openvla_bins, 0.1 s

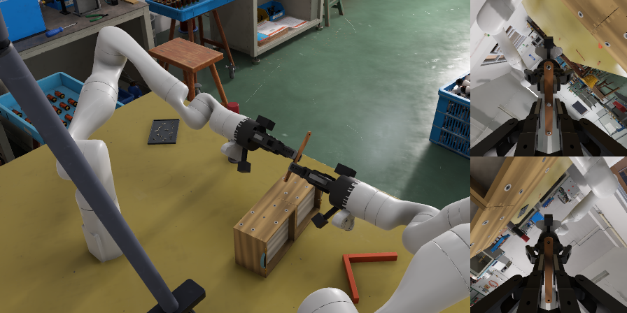R 152 34 1151, -74 -38 56, -51 -24 -83, 12. L 131 -8 1176, 73 38 -56, 51 24 83, 20. Camera 945, -4 -80 -60

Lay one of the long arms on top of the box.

128 128 128 128 128 128 24 128 128 128 128 128 128 45
